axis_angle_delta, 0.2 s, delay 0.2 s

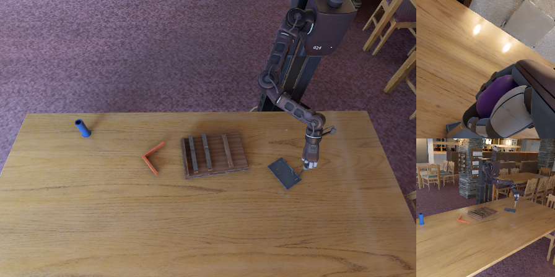R 630 -117 156, 3 13 -99, 97 -24 0, 22, tips 13 22 104, 20 55 105, 5 58 105, -9 36 47, -18 35 42. Base. Camera 1117 -612 1180, -52 4 -85, 4 100 2

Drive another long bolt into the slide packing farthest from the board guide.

position: 0.0 -0.1 0.6; gripper: 0.7; thumb: 0.1 1.5 -0.5; index: -0.2 -0.6 -0.2; middle: 0.0 -1.0 -0.4; ring: 0.0 0.0 0.0; little: 0.0 0.0 0.1
base: 0.0 0.0 0.0
